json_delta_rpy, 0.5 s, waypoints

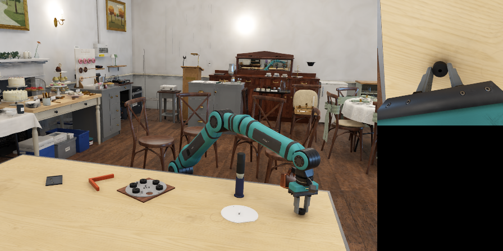R 955 373 25, -1 1 -100, 9 -100 -1, 35. Base. Camera 2099 -322 671, -96 17 -23, 18 98 2

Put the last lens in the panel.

{"arm": {"position": {"x": -9.2, "y": -95.9, "z": 86.8}, "rotation": {"roll": 0.3, "pitch": -0.1, "yaw": -9.3}, "grip": 0.28}}
